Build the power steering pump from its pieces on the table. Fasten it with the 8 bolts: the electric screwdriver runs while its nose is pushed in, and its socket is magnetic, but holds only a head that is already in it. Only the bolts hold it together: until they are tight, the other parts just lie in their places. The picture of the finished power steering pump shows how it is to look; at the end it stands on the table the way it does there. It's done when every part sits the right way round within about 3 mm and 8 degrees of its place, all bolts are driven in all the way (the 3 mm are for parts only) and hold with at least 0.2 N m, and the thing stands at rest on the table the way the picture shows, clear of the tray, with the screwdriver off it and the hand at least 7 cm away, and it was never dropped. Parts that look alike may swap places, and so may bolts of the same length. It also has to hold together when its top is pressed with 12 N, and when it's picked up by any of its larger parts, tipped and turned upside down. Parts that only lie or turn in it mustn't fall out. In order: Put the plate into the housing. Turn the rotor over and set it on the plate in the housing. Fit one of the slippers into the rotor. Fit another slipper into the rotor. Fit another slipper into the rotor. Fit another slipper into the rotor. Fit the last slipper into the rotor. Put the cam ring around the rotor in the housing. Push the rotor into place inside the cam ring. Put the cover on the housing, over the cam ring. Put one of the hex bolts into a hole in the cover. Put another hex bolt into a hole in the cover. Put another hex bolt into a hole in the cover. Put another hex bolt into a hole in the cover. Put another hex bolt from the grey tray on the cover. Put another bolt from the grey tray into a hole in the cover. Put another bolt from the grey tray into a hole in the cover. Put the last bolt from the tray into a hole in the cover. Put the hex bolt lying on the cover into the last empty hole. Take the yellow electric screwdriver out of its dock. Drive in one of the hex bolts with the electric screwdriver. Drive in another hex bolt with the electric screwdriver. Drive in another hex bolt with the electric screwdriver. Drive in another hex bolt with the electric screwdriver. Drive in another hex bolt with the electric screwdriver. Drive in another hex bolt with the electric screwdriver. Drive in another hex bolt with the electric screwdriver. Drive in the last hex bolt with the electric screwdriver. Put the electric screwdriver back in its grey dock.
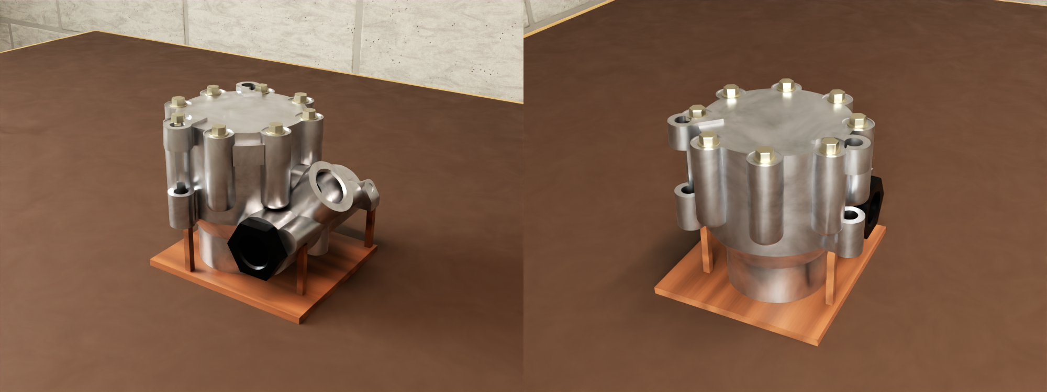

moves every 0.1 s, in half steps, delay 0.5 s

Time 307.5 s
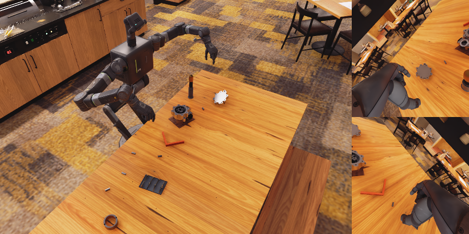C542 R452766543501600500597499478040t515509624i515584625m506544574r490540566l479539560e357746561 L561766711501600501440500580045t515494624i515412625m506456574r490460566l479461560e504737792

R500532500e504542498 L500532500e504550496
R500516500 L500516500
R500502500e502510500 Le502516498
hold
hold
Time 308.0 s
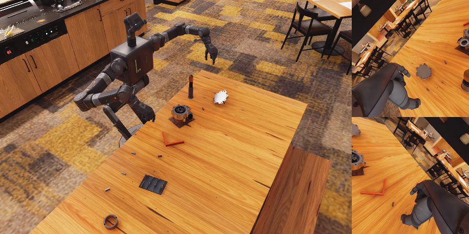C542 R452769544501600500597499477040t515509624i515584625m506544574r490540566l479539560e357749561 L561769711501600501440500580045t515494624i515412625m506456574r490460566l479461560e504740792

hold
hold
hold
hold
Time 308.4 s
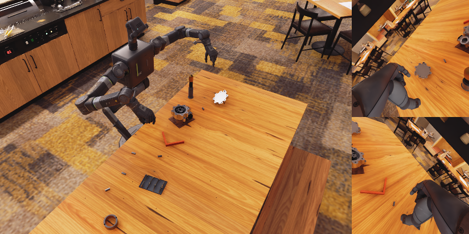C542 R452772543501600500597499478040t515509624i515584625m506544574r490540566l479539560e357752561 L561772711501600501440500580045t515494624i515412625m506456574r490460566l479461560e505745792

hold
hold
hold
hold
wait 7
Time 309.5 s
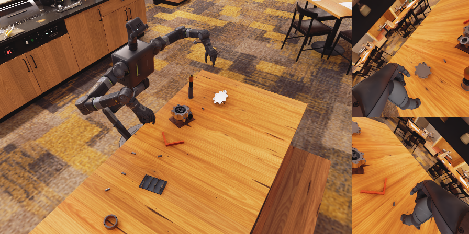C542 R452772544501600500597499478040t515509624i515584625m506544574r490540566l479539560e357752561 L561772711501600501440500580045t515494624i515412625m506456574r490460566l479461560e505745792

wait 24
Ri500501500
Rt500497501i500505501
Rt500490501i500512501
Rt500484500i500517499
Rt500484498i500515498
Rt500489498
hold
hold
hold
hold
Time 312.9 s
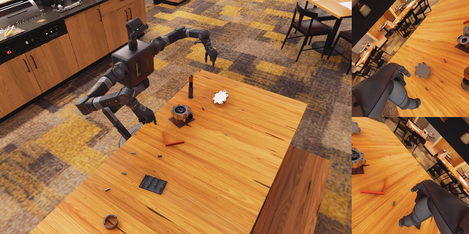C542 R452772544501600500597499478065t515493625i515603625m506544574r490540566l479539560e357752561 L561772711501600501440500580045t515494624i515412625m506456574r490460566l479461560e505745792

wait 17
R511500513504500498500
R527500529508500498500
R546500550512498497500
R557502563514498497500t500504502i500499501
R565502571516498495500t500510502i500493501
R571500573518498495500t500514501i500489501
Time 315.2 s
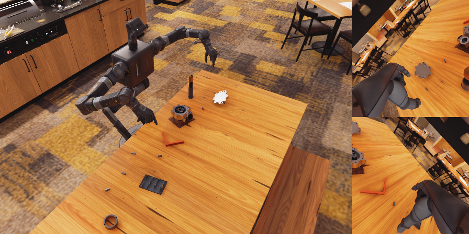C542 R452772544501600500597499477071t515487623i515604624m506544574r490540566l479539560e358753561 L561772711501600501440500580045t515494624i515412625m506456574r490460566l479461560e505745792

R573498573516496497500t500511500i500486496
R573498575514494497500t500508495i500488491
R571498575512492499500t500509490i501488484
R571498575512492501500t501511483i501489487
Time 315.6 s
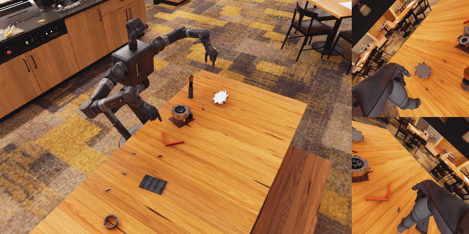C542 R461772554503600509598499478068t515490624i515603625m506544574r490540566l479539560e369762558 L561772711501600501440500580045t515494624i515412625m506456574r490460566l479461560e505745792

R571496575510490500500t501510486i501490492
R573498577508490500500t501511492i501490498
R573498577508490498500t501510498i501495500
R571500577508490500500t501511499i501495500
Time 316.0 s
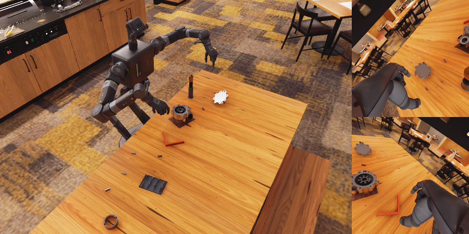C542 R476772569505598519598499481043t515506622i515584618m506544574r490540566l479539560e387768557 L561772711501600501440500580045t515494624i515412625m506456574r490460566l479461560e505745792

R571500577504488500500t500504500i500499500
R570498579500488500500t499497499i500497499m500500499r500500499l500500499
R570496579498486498500t500500499i501493498m500500497r500500497l501500497
R570496579496484498500t500504498i501491497m500500497
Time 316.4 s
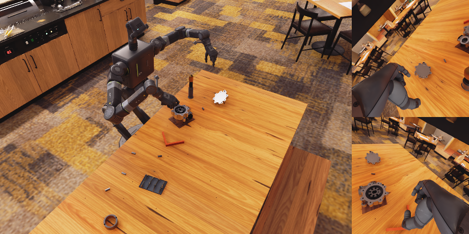C542 R490772585502597526599501488022t517520607i517570608m506544574r490540566l479539560e405771559 L561772711501600501440500580045t515494624i515412625m506456574r490460566l479461560e505745792

R570498579494484498500t501506498i501492497m500500497r500500497l501501497
R570498579492484500500t501506499i501495499m500500497r500500497l500500497
R568502579492484500500t501500501i499505503m500500502r500500502l499500503
R567506577492484500500t500498502m500500502r500501503l499500503
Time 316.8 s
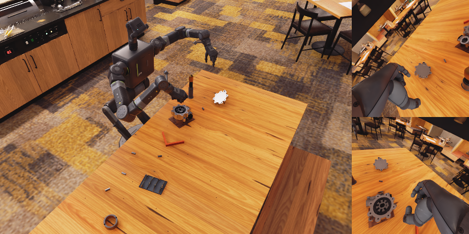C542 R504772600499596528600502496016t516524606i517567607m506544573r490540565l479539559e423771564 L561772711501600501440500580045t515494624i515412625m506456574r490460566l479461560e505745792

R563522575492484498500m500500502r500501503
R559538571490484496500m500500502r500500502l500500502
R549562562490486496500 L496496498
R538576550490490496500m500500502
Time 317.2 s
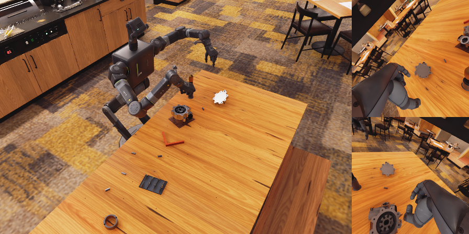C542 R518772616496597524600502507005t517531604i519558605m506543569r490540561l479539555e440768573 L561772711500600501440500580045t515494624i515412625m506456574r490460566l479461560e505745792

R530588541492492496500
R528592537492492494500
R530594537490490494500
R532596538490490496500
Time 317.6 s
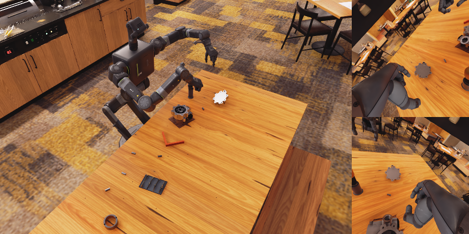C542 R531778631495598517598502518010t517529606i518565608m506543572r490541565l478539559e451768584 L561772711500600501440500580045t515494624i515412625m506456574r490460566l479461560e505745792

R532592536490492496500e512526539
R528590535492492496500
R526590535492490494500
R526592535492490496500e514512541
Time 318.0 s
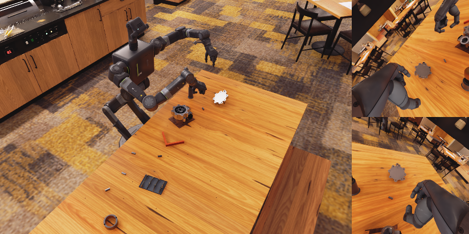C542 R538795639496599511597501524010t517529606i518565608m506543574r490541566l478539560e453776591 L561772711500600501440500580045t515494624i515412625m506456574r490460566l479461560e505745792

R521588527492494496500e515496527
R513578515e513486513
R504566504e508490504
R500552498500500498500e506492502
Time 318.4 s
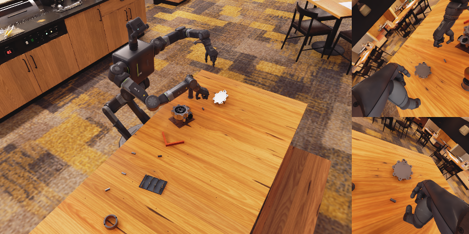C542 R545814646498600505595501531010t517529606i518565608m506543574r490541566l478539560e456781599 L561772711500600501440500580045t515494624i515412625m506456574r490460566l479461560e505745792

R498532498
R498514498
hold
hold
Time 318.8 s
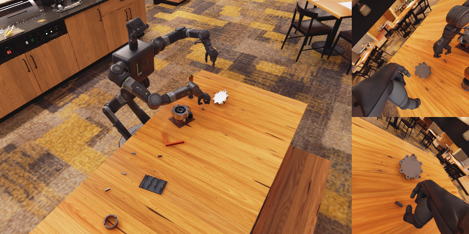C542 R549831651500600500594500534010t517529606i518565608m506543574r490541566l478539560e458780602 L561772711500600501440500580045t515494624i515412625m506456574r490460566l479461560e505745792

hold
hold
hold
hold
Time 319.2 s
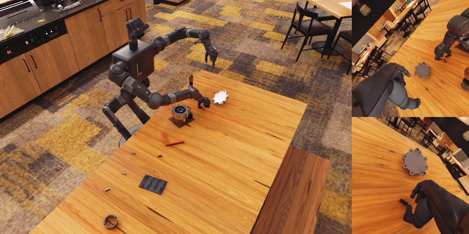C542 R549837650500600500594500534010t517529606i518565608m506543574r490541566l478539560e458780603 L561772711500600501441500580045t515494624i515412625m506456574r490460566l479461560e505745792

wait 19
R498502500
R498512500e504494502
R496520502
R498522500e506494504
R496522500
R498516500
R496510502
R498504500
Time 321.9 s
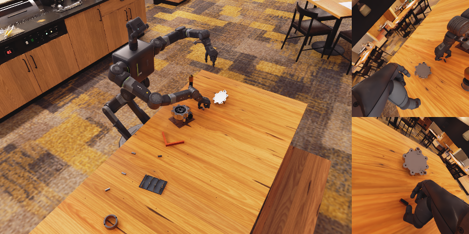C542 R549839651500600500594500534010t517529606i518565608m506543574r490541566l478539560e458779603 L561772711500600501440500580045t515494624i515412625m506456574r490460566l479461560e505745792

hold
hold
hold
Rt500505500i500495500
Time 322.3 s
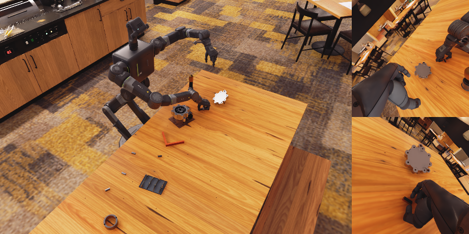C542 R549843651500600500594500534010t517529606i518565608m506543574r490541566l478539560e459780604 L561772711500600501440500580045t515494624i515412625m506456574r490460566l479461560e505745792

hold
Ri501495500
Rt500502500i501495500
Ri501495500
Rt500502500i500495500
